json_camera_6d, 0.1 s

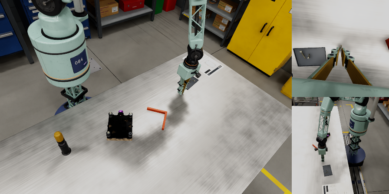R 248 -45 1347, -9 64 76, -79 42 -45, 10. Base. Camera 1011, 9 -64 -76
{"arm": {"position": [0.248, -0.045, 1.347], "rotation": [0.604, 0.644, -0.469, -0.791, 0.417, -0.447], "gripper": 0.010}, "base": [0.000, 0.000, 0.000]}

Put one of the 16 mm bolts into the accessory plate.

{"arm": {"position": [0.249, -0.057, 1.333], "rotation": [0.604, 0.645, -0.468, -0.791, 0.415, -0.449], "gripper": 0.000}, "base": [0.000, 0.000, 0.000]}
